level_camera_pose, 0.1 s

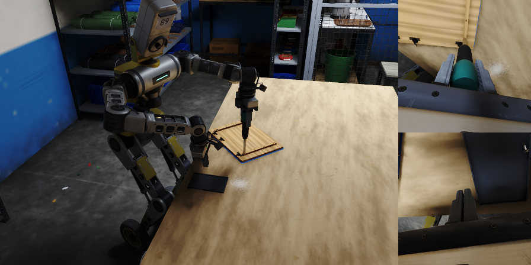R -3 832 1155, 14 97 21, -30 24 -92, 2. L 170 707 1269, 0 100 0, 34 0 -94, 36. Base. Camera 888, -2 51 86, 100 4 0
R499708539514597521470524408002 L542677567500600500534500406036 B500500500

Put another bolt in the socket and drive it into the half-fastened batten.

R502706542522592532453539421000 L543678567499600501534501406026
